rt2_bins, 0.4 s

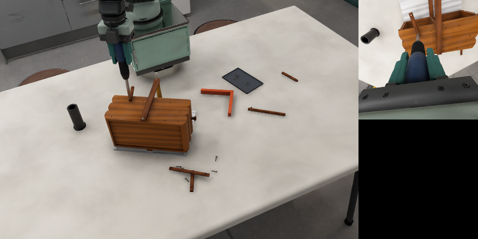R 334 -202 317, 6 -4 -100, 55 84 0, 34. Camera 1240 -337 920, -67 22 -70, 39 92 -8

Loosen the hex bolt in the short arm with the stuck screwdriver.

0 128 127 128 128 128 128 254
